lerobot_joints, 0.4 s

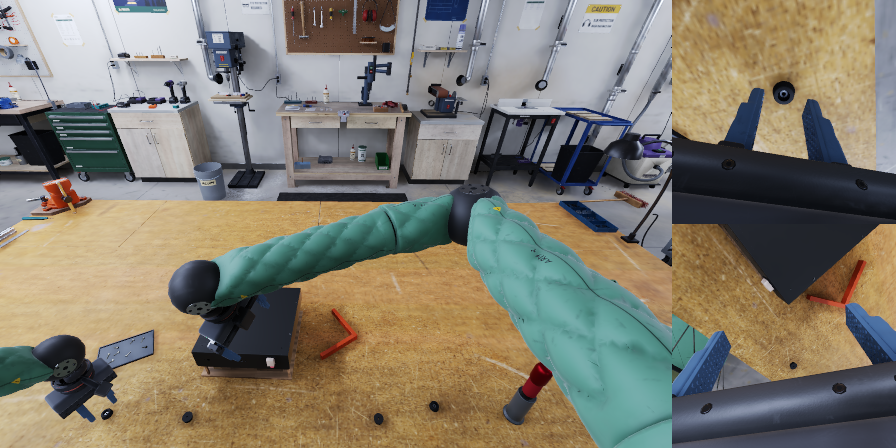R joints 86 5 -99 113 -113 99 43, 561 198 1029, 32 -18 -93, 85 -38 36, 110. L joints 52 86 -89 114 -110 58 -86, 504 585 800, 0 0 -100, -86 50 0, 38. Torso joints 789. Camera 151 9 1569, 84 0 -54, 1 -100 1
{"right_j1.pos": 85.6, "right_j2.pos": 5.0, "right_j3.pos": -98.8, "right_j4.pos": 112.9, "right_j5.pos": -112.5, "right_j6.pos": 99.1, "right_j7.pos": 42.9, "right_grip.pos": 100, "left_j1.pos": 51.8, "left_j2.pos": 85.8, "left_j3.pos": -88.9, "left_j4.pos": 113.6, "left_j5.pos": -110.0, "left_j6.pos": 57.6, "left_j7.pos": -86.4, "left_grip.pos": 35, "t1.pos": 789.1}

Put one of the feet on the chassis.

{"right_j1.pos": 85.6, "right_j2.pos": 5.0, "right_j3.pos": -98.9, "right_j4.pos": 112.9, "right_j5.pos": -112.6, "right_j6.pos": 99.1, "right_j7.pos": 42.9, "right_grip.pos": 100, "left_j1.pos": 51.6, "left_j2.pos": 85.6, "left_j3.pos": -89.0, "left_j4.pos": 113.2, "left_j5.pos": -110.1, "left_j6.pos": 57.3, "left_j7.pos": -86.4, "left_grip.pos": 35, "t1.pos": 789.0}
